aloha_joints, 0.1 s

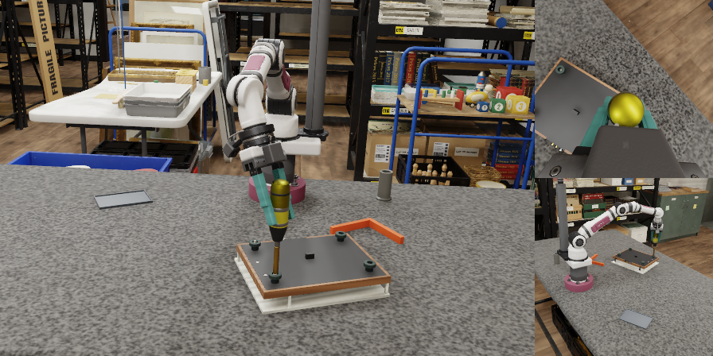R joints 6 53 51 5 72 -81, 608 19 190, 32 32 -89, 72 -70 1, 36. Camera 1596 27 608, -94 -3 -33, -5 100 4
[0.113, 0.924, 0.896, 0.080, 1.253, -1.419, 0.45]

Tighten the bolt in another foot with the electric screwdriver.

[0.112, 0.921, 0.888, 0.077, 1.265, -1.418, 0.00]
